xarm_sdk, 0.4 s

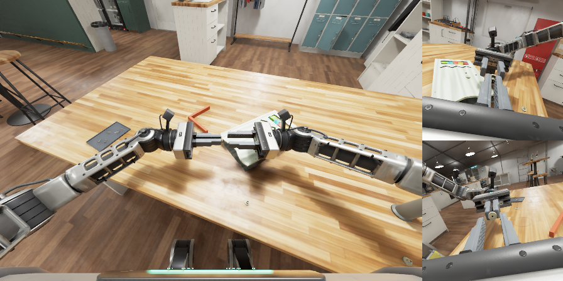R 399 -63 136, 1 100 0, 100 -1 0, 28. L 399 -18 136, 0 -100 0, -100 0 0, 6. Base. Head 0 50. Camera 117 0 467, 64 0 -77, 0 -100 0
right.set_servo_cartesian([398.7, -62.8, 136.0, -6.8, -89.9, -83.6])
right.set_gripper_position(215)
left.set_servo_cartesian([398.6, -17.9, 135.6, -26.0, -89.9, 116.0])
left.set_gripper_position(50)
base.move(0.0, 0.0, 0.0)
head.move(0.0, 50.0)

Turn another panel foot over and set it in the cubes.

right.set_servo_cartesian([398.7, -44.8, 135.7, 5.5, -89.9, -95.9])
right.set_gripper_position(192)
left.set_gripper_position(0)
head.move(0.1, 49.9)
